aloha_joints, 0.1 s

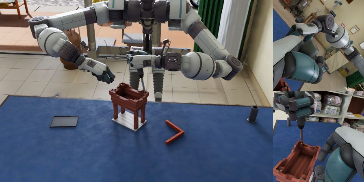R joints 105 65 -77 108 123 -55 -22, 636 -177 1038, -25 34 -91, 50 84 18, 2, tips 24 42 133, 27 74 135, 9 54 93. L joints 80 39 -51 112 127 -57 32, 531 -70 1137, -79 -58 -20, -60 79 7, 0, tips 47 -80 126, 30 -52 80, 8 -50 80. Torso joints 434. Base. Camera 1868 71 1803, -83 -7 -55, -8 100 0
[1.400, 0.685, -0.882, 1.962, 2.211, -0.989, 0.559, 0.00, 0.047, -0.080, 0.126, 0.030, -0.052, 0.080, 0.008, -0.050, 0.080, 1.832, 1.134, -1.352, 1.890, 2.154, -0.968, -0.390, 0.02, 0.024, 0.042, 0.133, 0.027, 0.074, 0.135, 0.009, 0.054, 0.093, 0.434, 0.000, 0.000, 0.000]

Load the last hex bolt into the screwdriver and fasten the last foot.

[1.402, 0.685, -0.884, 1.962, 2.207, -0.991, 0.559, 0.00, 0.044, -0.088, 0.120, 0.032, -0.057, 0.070, 0.008, -0.052, 0.076, 1.831, 1.134, -1.353, 1.889, 2.154, -0.968, -0.390, 0.01, 0.024, 0.043, 0.133, 0.027, 0.074, 0.135, 0.009, 0.054, 0.093, 0.434, 0.000, 0.000, 0.000]
